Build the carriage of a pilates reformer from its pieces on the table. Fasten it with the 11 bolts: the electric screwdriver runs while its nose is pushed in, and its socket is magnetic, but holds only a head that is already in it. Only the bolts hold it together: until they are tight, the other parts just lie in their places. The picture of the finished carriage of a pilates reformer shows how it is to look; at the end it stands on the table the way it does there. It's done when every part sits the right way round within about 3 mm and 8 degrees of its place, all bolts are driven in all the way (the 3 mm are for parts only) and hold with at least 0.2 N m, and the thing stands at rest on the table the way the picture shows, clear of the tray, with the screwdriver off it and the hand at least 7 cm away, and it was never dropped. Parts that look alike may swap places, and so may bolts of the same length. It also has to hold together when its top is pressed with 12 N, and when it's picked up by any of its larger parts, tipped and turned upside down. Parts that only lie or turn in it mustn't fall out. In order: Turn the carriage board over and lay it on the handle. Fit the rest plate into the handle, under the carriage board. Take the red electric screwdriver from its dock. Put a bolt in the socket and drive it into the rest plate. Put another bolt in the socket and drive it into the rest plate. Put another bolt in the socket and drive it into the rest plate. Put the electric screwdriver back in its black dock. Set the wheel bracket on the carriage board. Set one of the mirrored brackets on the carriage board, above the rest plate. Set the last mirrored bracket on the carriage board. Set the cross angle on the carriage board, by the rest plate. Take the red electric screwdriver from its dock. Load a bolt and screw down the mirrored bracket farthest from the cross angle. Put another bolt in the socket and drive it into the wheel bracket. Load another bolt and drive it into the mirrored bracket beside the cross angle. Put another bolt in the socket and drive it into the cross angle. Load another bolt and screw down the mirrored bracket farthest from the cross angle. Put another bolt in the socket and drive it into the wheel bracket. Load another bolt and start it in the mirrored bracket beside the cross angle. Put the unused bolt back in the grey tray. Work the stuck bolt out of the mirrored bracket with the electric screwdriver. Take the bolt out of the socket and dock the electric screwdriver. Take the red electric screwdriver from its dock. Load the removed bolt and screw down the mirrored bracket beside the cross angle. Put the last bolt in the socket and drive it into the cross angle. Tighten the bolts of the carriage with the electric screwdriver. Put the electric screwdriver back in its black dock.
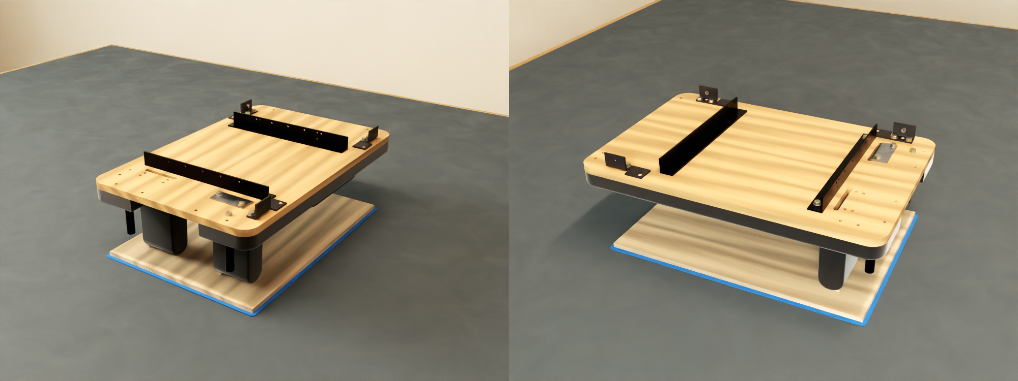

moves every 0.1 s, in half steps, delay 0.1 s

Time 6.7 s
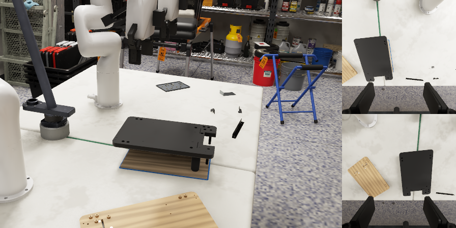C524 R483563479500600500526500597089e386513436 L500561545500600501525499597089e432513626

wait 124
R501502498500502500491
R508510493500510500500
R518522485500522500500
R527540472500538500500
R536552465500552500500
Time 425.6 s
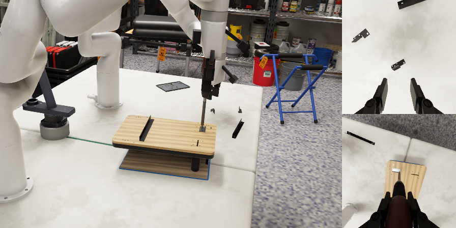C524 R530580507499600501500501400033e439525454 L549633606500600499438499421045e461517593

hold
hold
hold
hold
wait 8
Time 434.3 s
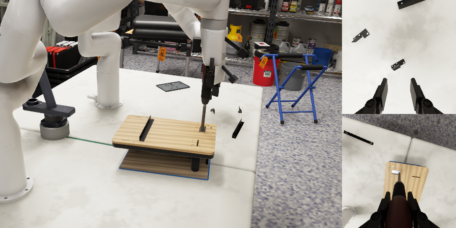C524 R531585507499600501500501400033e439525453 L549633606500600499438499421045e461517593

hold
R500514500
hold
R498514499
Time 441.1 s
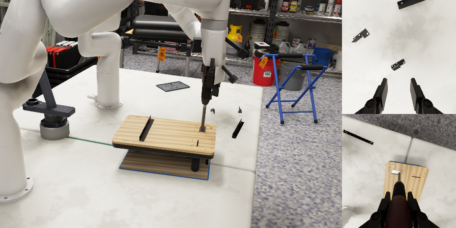C524 R531585507499600501500501400033e439526454 L549633606500600499438499421045e461517593

hold
hold
R498512499
R498514499
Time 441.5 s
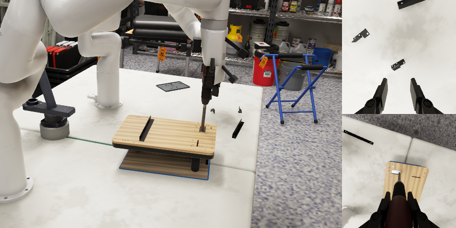C524 R531586507499600501500501400033e439526454 L549633606500600499438499421045e461517593

hold
R498510499
R499506497
R498500499
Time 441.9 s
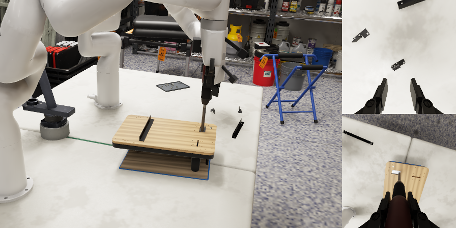C524 R531585507499600501500501400033e439525454 L549633606500600499438499421045e461517593

R499496497
R498498499
hold
hold
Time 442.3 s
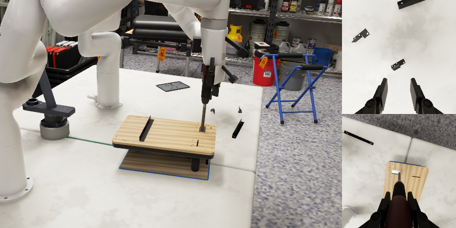C524 R531585507499600501500501400033e439525453 L549633606500600499438499421045e461517593

hold
hold
hold
hold
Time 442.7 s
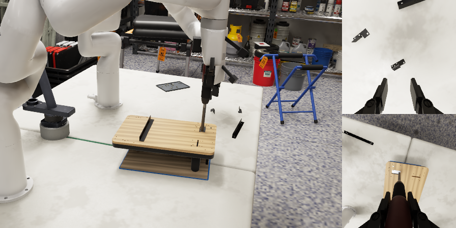C524 R531585507499600501500501400033e439525453 L549633606500600499438499421045e461517593

hold
hold
hold
hold
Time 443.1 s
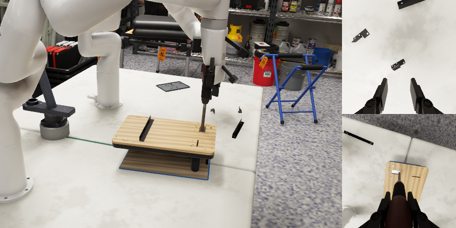C524 R531585507499600501500501400033e439525453 L549633606500600499438499421045e461517593

hold
hold
hold
hold
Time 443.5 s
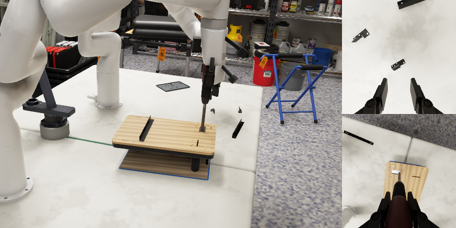C524 R531585507499600501500501400033e439525453 L549633606500600499438499421045e461517593

hold
hold
hold
hold
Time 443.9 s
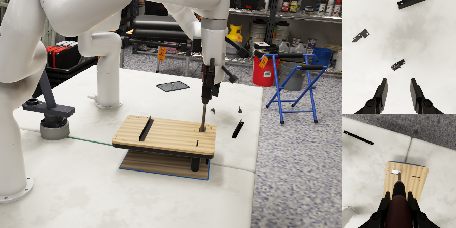C524 R531585507499600501500501400033e439525453 L549633606500600499438499421045e461517593

hold
hold
hold
R500498500498500503500
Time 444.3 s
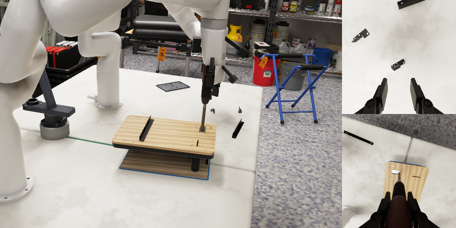C524 R531585507499600501500501400033e439525453 L549633606500600499438499421045e461517593

hold
R498498499
hold
hold
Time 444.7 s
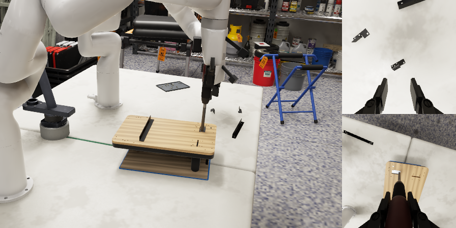C524 R531585507499600501500501400033e439526454 L549633606500600499438499421045e460517593

hold
hold
hold
hold
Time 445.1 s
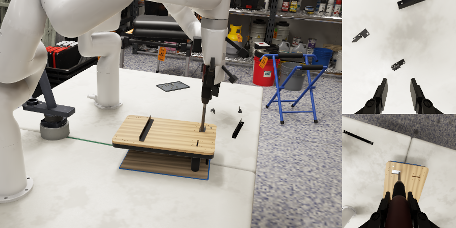C524 R531585507499600501500501400033e439526454 L549633606500600499438499421045e460517593

hold
hold
hold
hold
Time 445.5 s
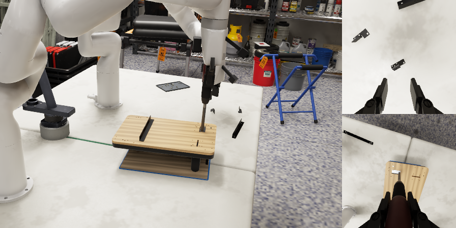C524 R531585507499600501500501400033e439526454 L549633606500600499438499421045e460517593

hold
hold
hold
hold
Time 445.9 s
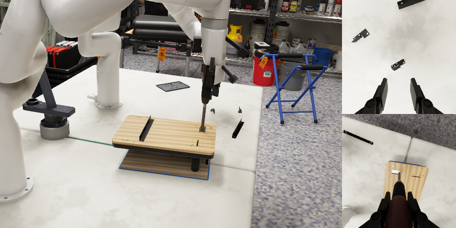C524 R531585507499600501500501400033e439526454 L549633606500600499438499421045e460517593

hold
hold
hold
hold
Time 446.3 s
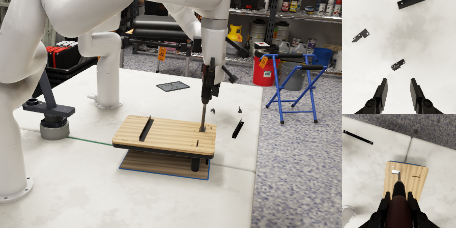C524 R531585507499600501500501400033e439526454 L549633606500600499438499421045e460517593

hold
hold
hold
hold
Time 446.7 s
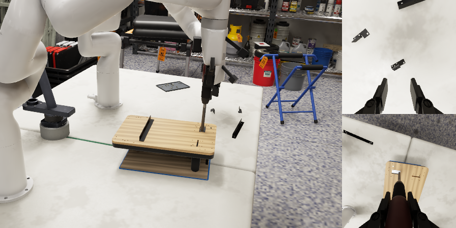C524 R531585507498600501500501400033e439526454 L549633606500600499438499421045e460517593

hold
hold
R498496499
R498492499
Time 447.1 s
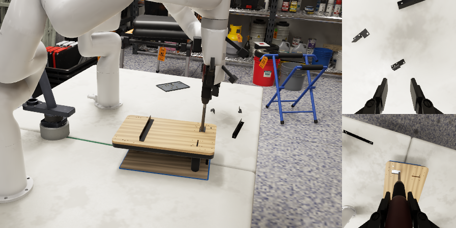C524 R531585507498600501500501400033e439526454 L549633606500600499438499421045e460517593

R498486499
R498480499499500502500
R500476500
R498474499
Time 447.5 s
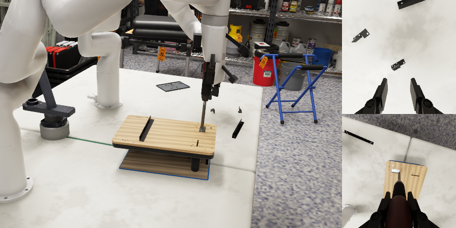C524 R531582506498600500500500400033e440526454 L549633606500600499438499421045e460517593

R493466489
R486464476
R477472455501500498500
R466480439
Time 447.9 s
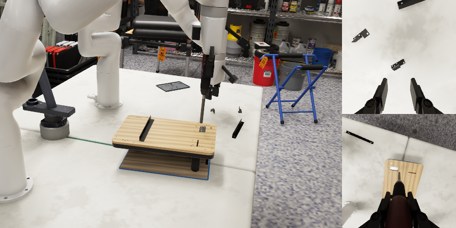C524 R527575499499600500500501400033e435523453 L549633606500600499438499422045e461517593

R456486420500498500500
R451494408
R452500402
R451500401
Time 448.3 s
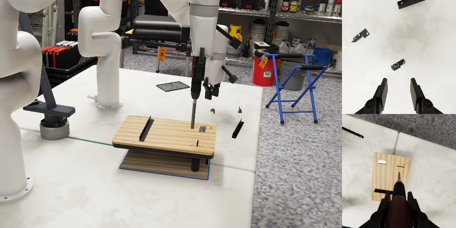C524 R518574483499600500501501400033e418515451 L549633606500600499438499421045e461517593

R451498401500498500500
R450496402
R450494405
R447492403
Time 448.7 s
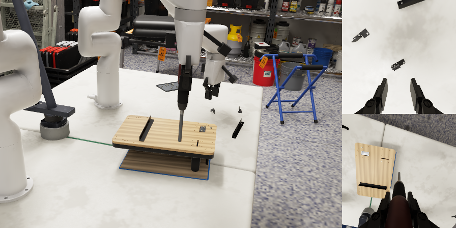C524 R507574459499600501502501400033e403512456 L549633606500600499438499421045e461517593

R446492400
R446494405500498500500
R448496406
R450494405499498502500e476504518
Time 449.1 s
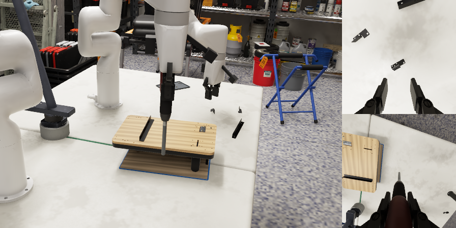C524 R497573441499600501503501400033e393512461 L549633606500600499438499421045e461517593

R449494404
R450492405
R449494404500498500500
R450494405
